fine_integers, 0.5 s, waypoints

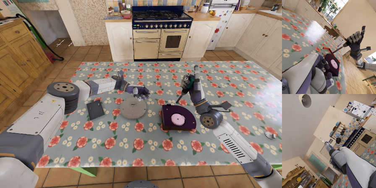R 524 -172 1081, 37 89 27, 85 -44 29, 0, tips 67 94 79, 22 42 73, 5 38 69, -11 35 66, -27 38 68. L 540 -31 905, -84 -50 -21, -53 84 12, 4, tips 17 -33 106, 18 -61 107, 6 -43 74, -10 -40 66, -21 -39 59. Base. Camera 131 -1 1390, 68 0 -73, 0 -100 0
52425,-17195,108148,-11578,-10621,-18824,0,6744,9388,7926,2198,4174,7252,479,3756,6892,-1125,3459,6643,-2728,3790,6788,54037,-3069,90496,5798,-16957,3042,375,1712,-3330,10586,1801,-6104,10737,583,-4307,7379,-982,-4040,6623,-2102,-3884,5942,0,0,0

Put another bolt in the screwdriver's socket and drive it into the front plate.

52743,-20593,104620,-11911,-10367,-19629,0,6399,9569,7931,2212,4180,6900,489,3944,6403,-1131,3591,6186,-2747,3903,6435,53982,-3018,90518,5790,-16950,3049,369,1703,-3314,10589,1784,-6092,10727,568,-4316,7400,-986,-4051,6629,-2078,-3875,5939,-2,25,0
